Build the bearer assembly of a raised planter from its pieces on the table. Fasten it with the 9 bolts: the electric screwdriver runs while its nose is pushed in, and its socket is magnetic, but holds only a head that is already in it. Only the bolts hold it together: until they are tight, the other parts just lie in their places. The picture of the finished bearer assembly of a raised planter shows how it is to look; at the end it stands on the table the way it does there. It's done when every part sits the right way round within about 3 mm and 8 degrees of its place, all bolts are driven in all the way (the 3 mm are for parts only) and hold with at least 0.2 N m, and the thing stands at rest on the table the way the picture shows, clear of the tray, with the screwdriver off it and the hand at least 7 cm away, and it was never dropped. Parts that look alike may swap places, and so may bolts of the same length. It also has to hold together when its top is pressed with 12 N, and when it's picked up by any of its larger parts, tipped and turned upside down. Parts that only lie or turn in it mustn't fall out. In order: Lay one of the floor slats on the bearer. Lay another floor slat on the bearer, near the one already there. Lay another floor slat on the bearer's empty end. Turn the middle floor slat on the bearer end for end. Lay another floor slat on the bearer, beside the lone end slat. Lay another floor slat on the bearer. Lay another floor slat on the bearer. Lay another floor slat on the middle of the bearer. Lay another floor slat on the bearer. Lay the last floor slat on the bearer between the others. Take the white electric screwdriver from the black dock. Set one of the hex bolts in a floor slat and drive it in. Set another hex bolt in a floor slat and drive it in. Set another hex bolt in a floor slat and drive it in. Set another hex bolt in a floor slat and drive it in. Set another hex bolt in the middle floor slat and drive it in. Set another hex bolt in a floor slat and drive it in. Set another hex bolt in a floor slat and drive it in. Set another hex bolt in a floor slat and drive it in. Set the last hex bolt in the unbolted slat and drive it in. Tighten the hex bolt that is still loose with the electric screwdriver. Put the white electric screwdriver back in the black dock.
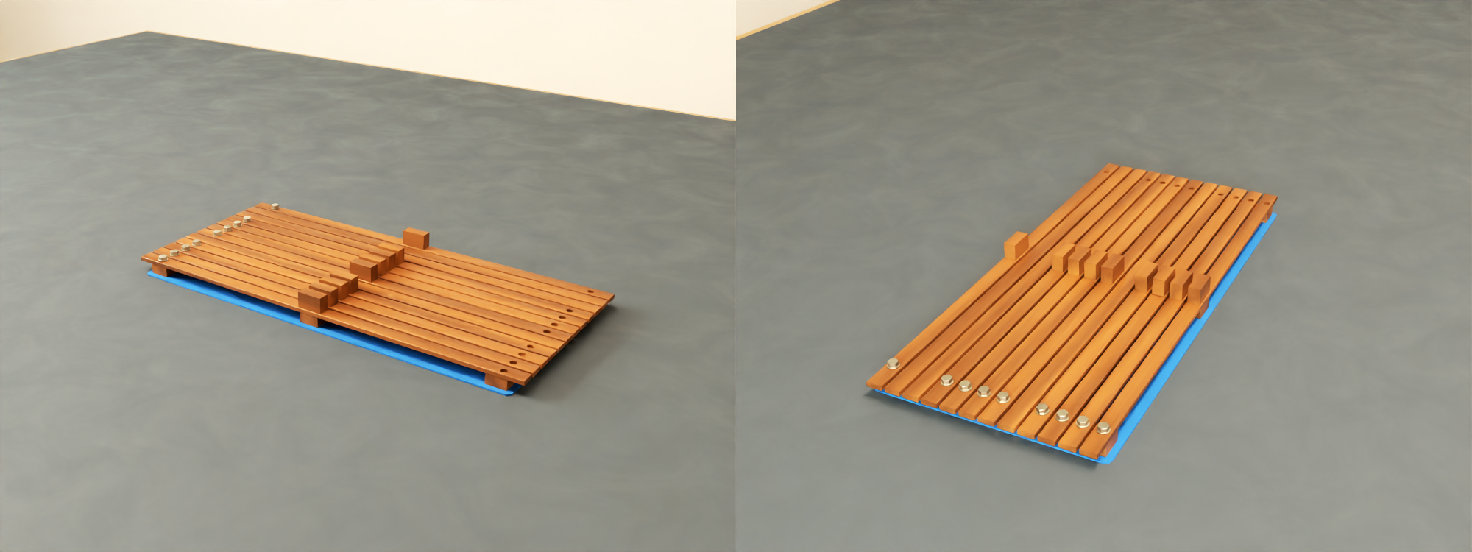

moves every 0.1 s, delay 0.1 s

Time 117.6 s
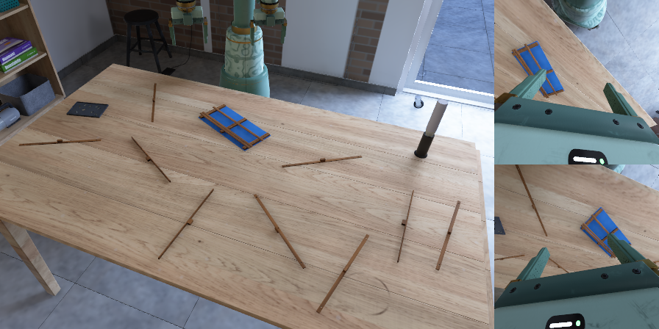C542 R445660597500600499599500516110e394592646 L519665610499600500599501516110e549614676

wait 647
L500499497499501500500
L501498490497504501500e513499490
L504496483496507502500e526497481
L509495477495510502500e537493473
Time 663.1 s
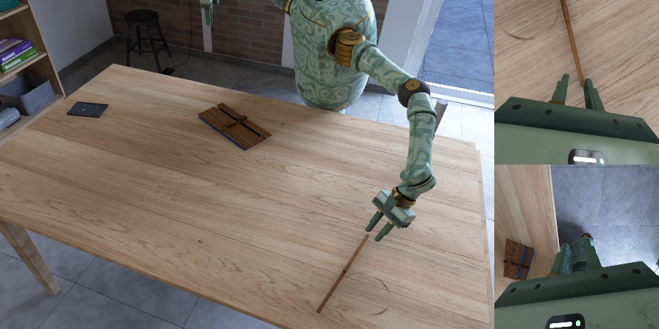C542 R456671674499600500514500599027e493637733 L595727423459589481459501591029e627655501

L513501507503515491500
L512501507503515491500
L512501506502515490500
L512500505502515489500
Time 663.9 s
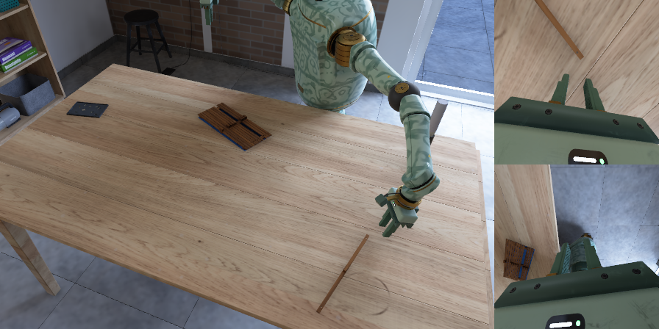C542 R456671674499600500514500599027e493637733 L605728428484599499503502600029e619655498

L511500504499513488500
L510500503499512490500
L508500502499514493500
L504500501500519496500e503503501
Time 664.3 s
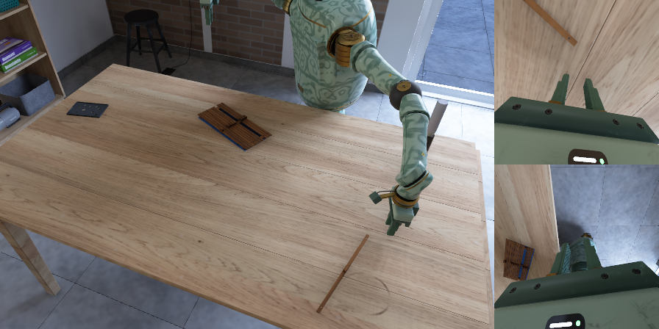C542 R456671674499600500514500599027e493637733 L609728429499600499523501597029e620654498

L501499501500529499500
L499499500500540500500
L500499500500547500500
L501500501500550500500
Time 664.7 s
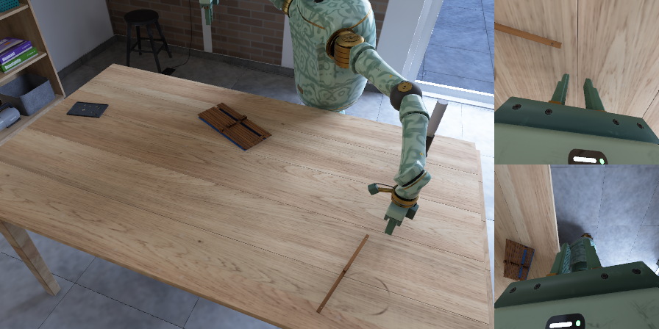C542 R456671674499600500514500599027e493638733 L609728429500600500571501571029e621655499

L500500500500551500500
L500500500500551500500
L500500500500550500500
L501500501500550500500
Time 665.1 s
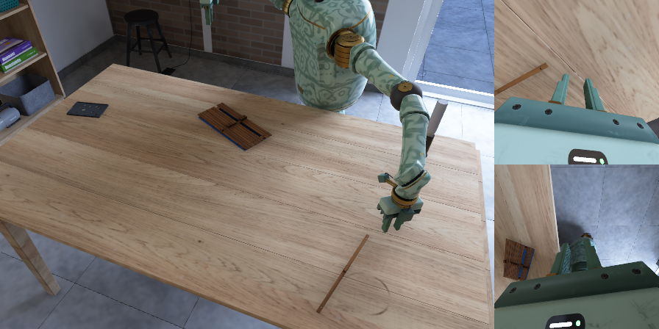C542 R456671674499600500514500599027e493638733 L609728430500600500600500495029e621655499

L500499501500551500500
L500499500500551500500
L500500500500550500500
L500500500500550500500
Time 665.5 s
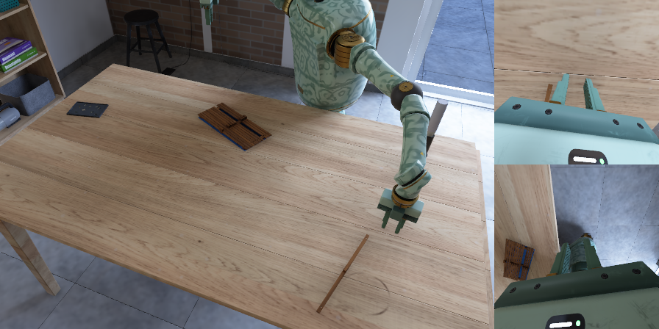C542 R456671674499600500514500599027e493638733 L610728430500600500576500435029e622655499

L500499500500550500500
L500499500500551500500e501504500
L501500500500551500500
L501500500500551500500
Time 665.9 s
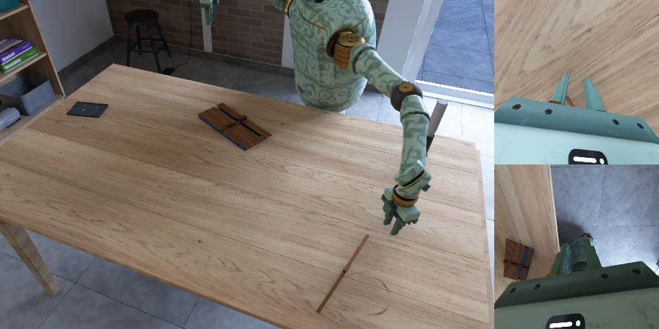C542 R456672674500600500514500599027e492638733 L610728430500600501511501401029e622657499

L500499500500550500500
L500500500500550500500
L500500500499551500500
L501500500499551500500
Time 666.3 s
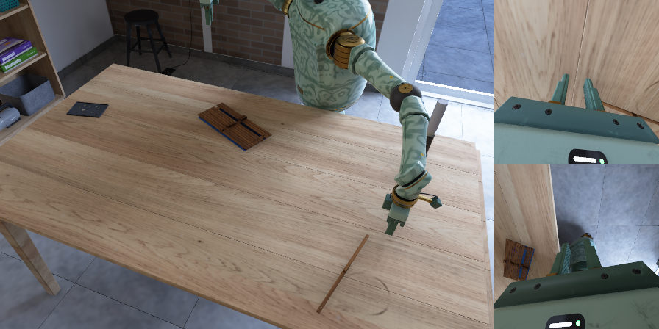C542 R456671674499600500514500599027e493638733 L610728429500600500440500420029e622657499

L501499501500550500500
L500499501500550500500e501504501
Re501497500 L500500500500551500500
L500500500500551500500
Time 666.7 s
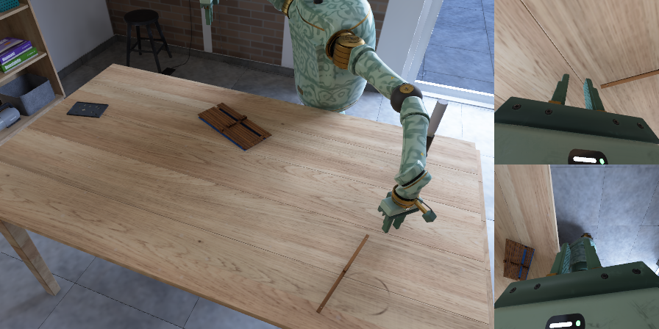C542 R456672674500600500514500599027e493638733 L610728429500600500402500482029e622658499

L501499500500545500500
L501499500500534500500
L500500500500522500500
hold
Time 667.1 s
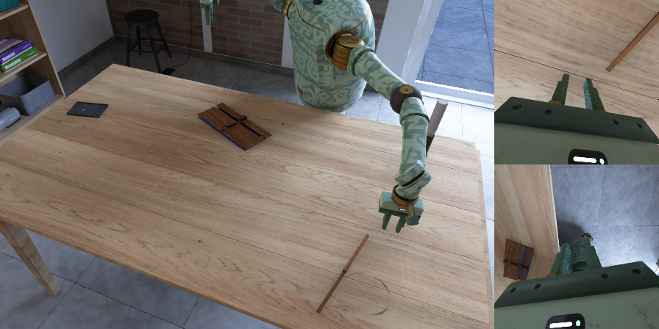C542 R456671674499600500514500599027e493638733 L610728429501600500406501534029e622658499

hold
hold
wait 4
B499501499
B494504492
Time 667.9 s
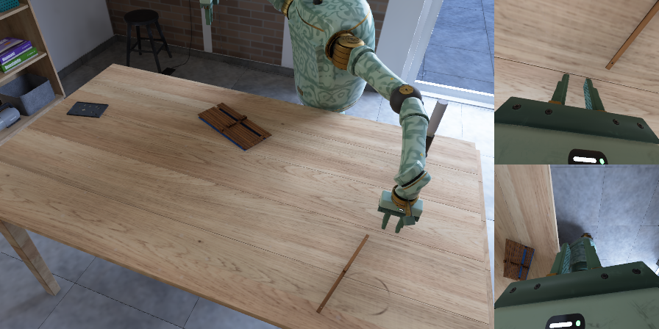C542 R457671674500600500514500599027e493638733 L609728429501600500406501535029e622658499

B485510481
B476517470
B469523461
B465527454
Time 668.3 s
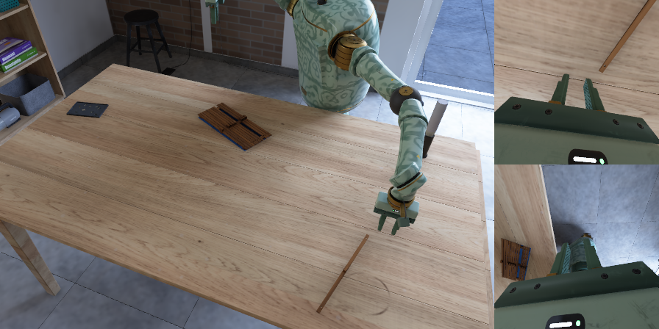C542 R471671682500600500522500598027e512638738 L603728425501600500410501543029e621658494

B463528451
B463528452
B466525456
B471521463
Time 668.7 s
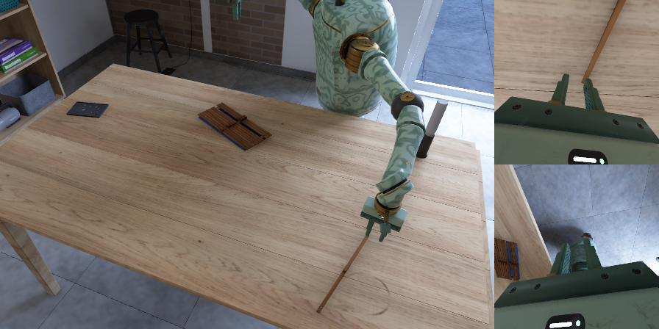C542 R494671692499600500534500594027e545638742 L593728420500600500416501554029e619658486

B478516473
B488509485
hold
hold
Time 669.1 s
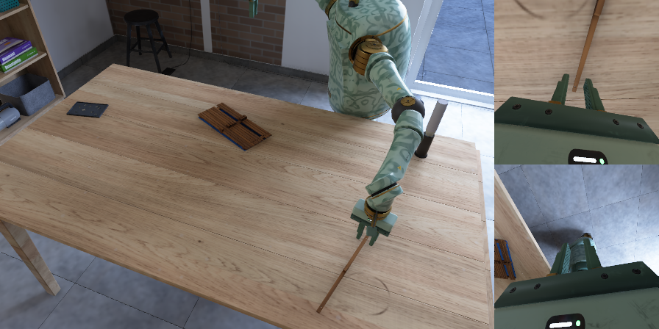C542 R507671695499600500540500592027e558638743 L588728418500600500419500559029e618658482

hold
hold
hold
hold
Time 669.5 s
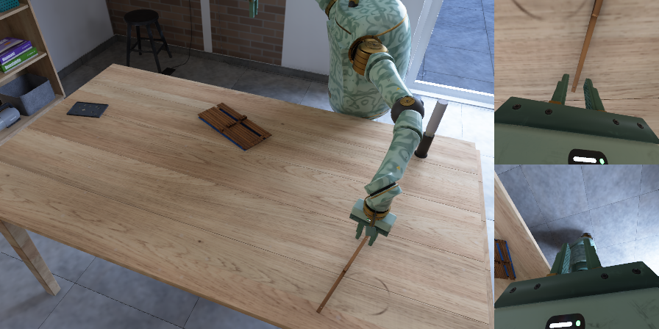C542 R507671695499600500540500592027e557638743 L588728418500600500419500559029e618658482

hold
hold
hold
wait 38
L500502500
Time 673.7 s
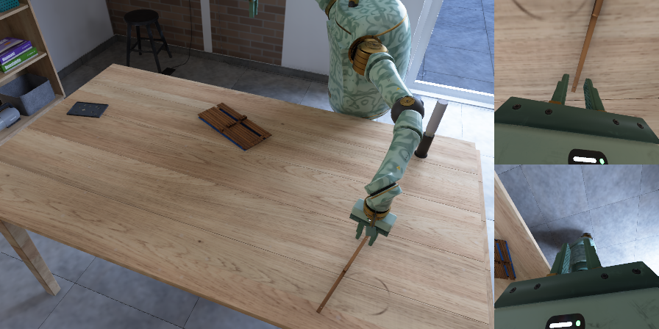C542 R506671695500600500540500592027e557638743 L587728418500600500419501559029e618658482

L500504500
L500505500
L500505500
L500505500
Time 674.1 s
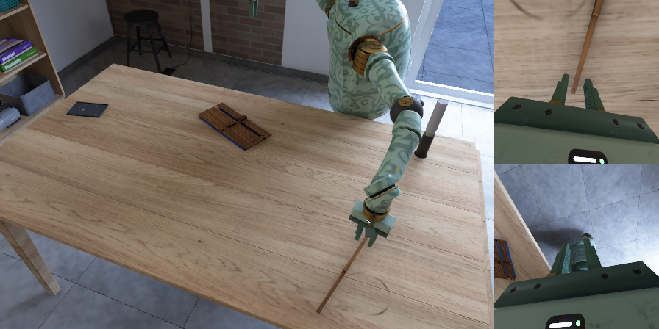C542 R506671695500600500540500592027e557638743 L587730418500600500419501559029e617659482

L500505501
L500504501
L500504500
L500504500
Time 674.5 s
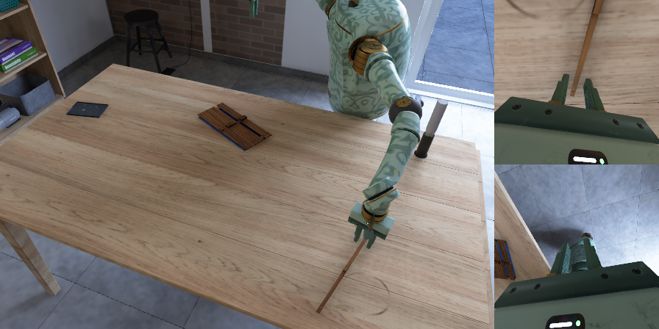C542 R506671695500600500540500592027e557638743 L587732418501600500419501559029e616659482

L500503500
L500502500
L500502500
hold
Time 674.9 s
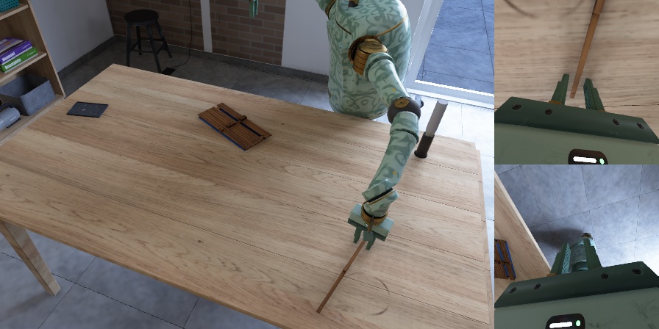C542 R506671695500600500540500592027e557638743 L587734418500600500419501559029e616659482

hold
L500501500
hold
L501501500
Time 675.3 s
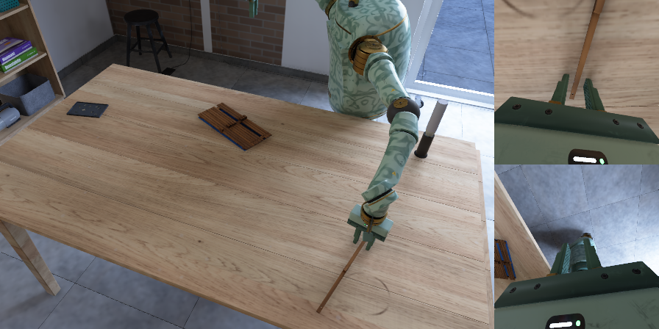C542 R506671695500600500540500592027e557638743 L587734418501600500419501559029e615659482

L501501500
L501501500
L500501500
L500502500
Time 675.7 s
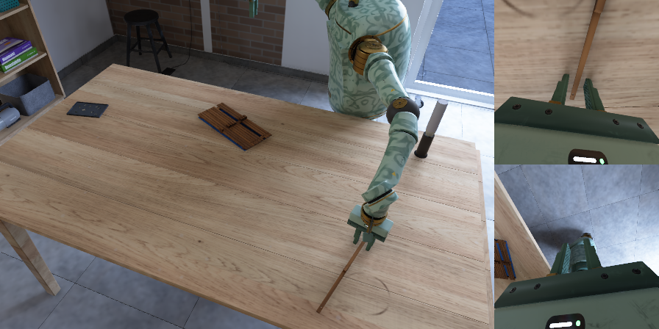C542 R506671696499600500540500592027e557638743 L587734418500600500419501559029e615659482

L500500500
hold
hold
hold
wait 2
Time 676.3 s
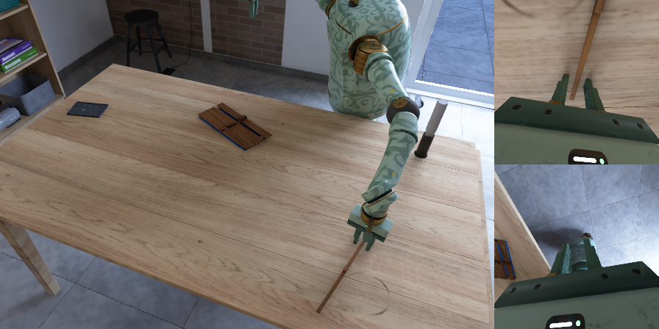C542 R506671695500600500540500592027e557638743 L587734418500600500419501559029e615659482

hold
hold
hold
hold
L500500500500500500471
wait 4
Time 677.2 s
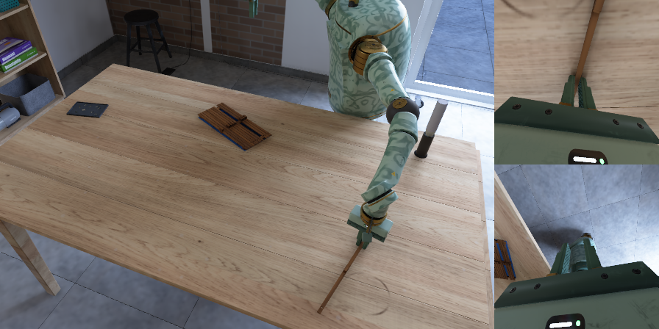C542 R506671695500600500540500592027e557638743 L587734418501600500419501559009e615659482

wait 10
L500498500
L500492500
L501486502
L504485513
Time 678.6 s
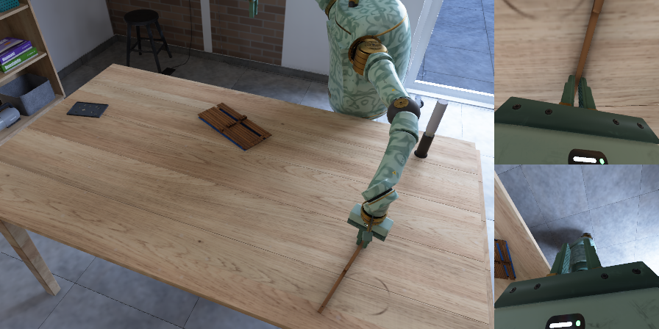C542 R506671695500600500540500592027e557638743 L587731419500600500419501559009e617659482

L508488526
L511492538
L512497547
L512499552
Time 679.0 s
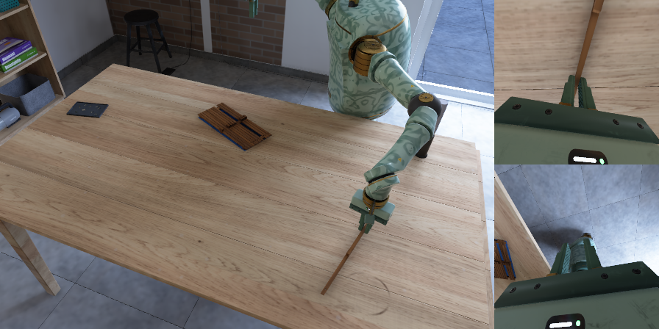C542 R506671695500600500540500592027e557638743 L591728436501600498419501559009e637656487

L511500551e540494518
L510504543
L508509532
L505513517
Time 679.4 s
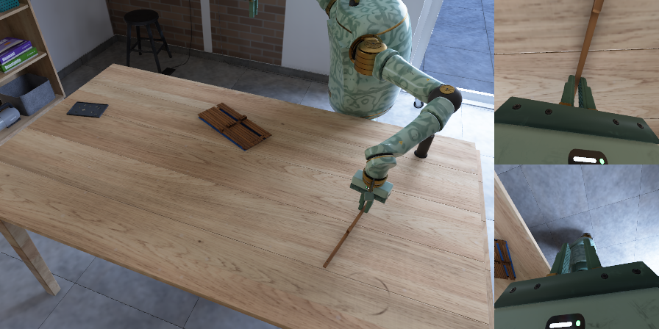C542 R506671696500600500540500592027e557637743 L594730451500600499419501559009e649654493

L502513506
L501509501
hold
hold
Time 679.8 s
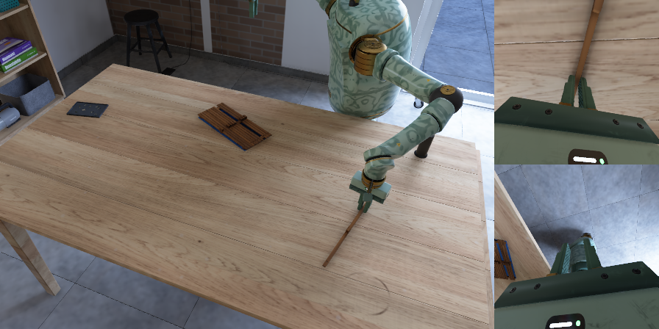C542 R506671695500600500540500592027e557637743 L595733452501600500419500559009e650655493

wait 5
L500500500
L500502500
L500503500
hold
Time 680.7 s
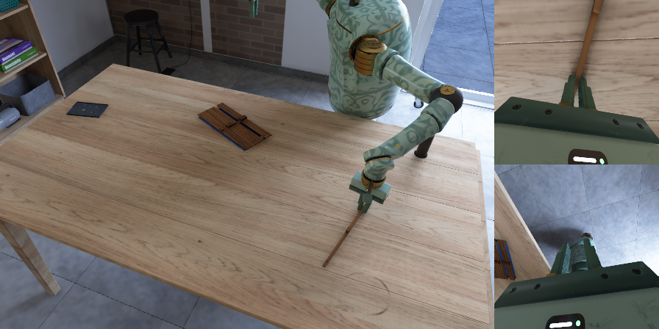C542 R506671695500600500540500592027e557637743 L595734452501600500419501559009e649655493

L500501500
hold
L500501500
L501501500
L500500500
hold
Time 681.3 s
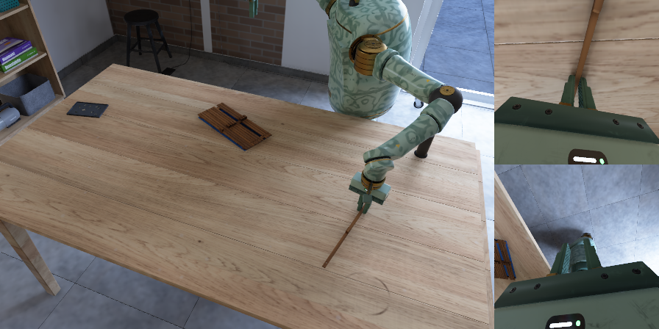C542 R506671695500600500540500592027e557637743 L595734452501600500419501559009e649655493

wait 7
L501500500500500500521
hold
L500499500
hold
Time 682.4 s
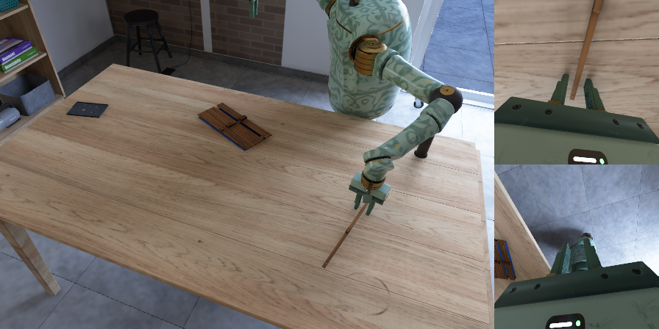C542 R506671695500600500540500592027e557637743 L595734452501600500419501559030e649655493

hold
L500500500
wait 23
L500498500
L500491500
L500485500500499500500
L499482498500494500500
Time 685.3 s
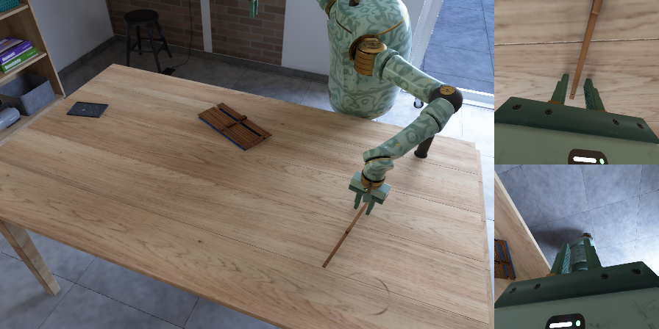C542 R506671695500600500540500592027e557637743 L594732452501600500419500559030e650654493

L497482495500489501500
L495488492500485500500
L493493491500482500500
L493496492500482500500
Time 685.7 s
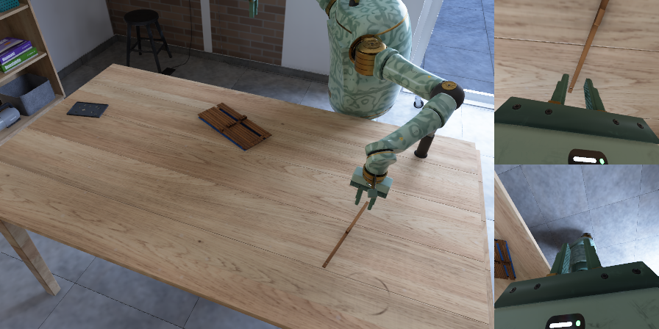C542 R506671695499600500540500592027e557637743 L593726450500600500410500544030e647651492

L493496492500482500500e491499495
L493496492500481500500
L492496492500481500500
L493496492499482500500
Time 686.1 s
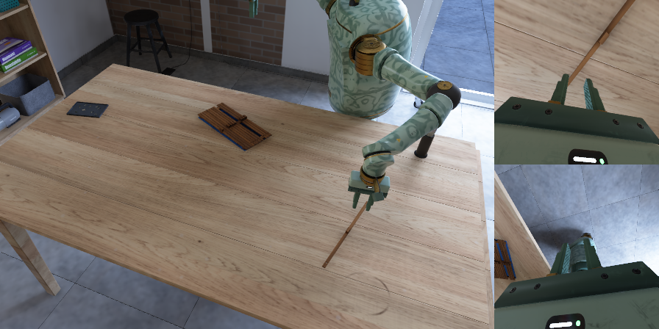C542 R506671695499600500540500592027e557637743 L590724446500600500402500517030e643649490

L493496492499482500500
L494496491500482500500
L493497491500482500500
L493497492500482500500
